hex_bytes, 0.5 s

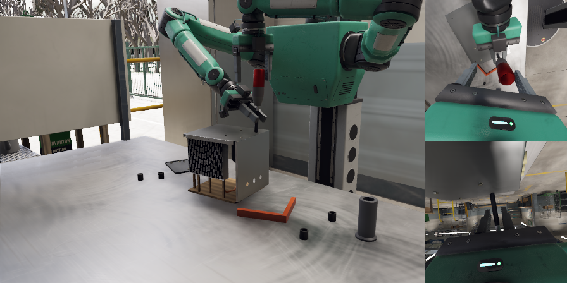R 132 205 1127, 55 49 -67, 74 7 66, 25. L 116 85 1130, 0 100 1, 93 0 38, 86. Camera 438, -1 24 97, 100 3 0

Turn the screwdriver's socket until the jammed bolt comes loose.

80E7E87F0BC6869A6DC698097FD80080080080037A
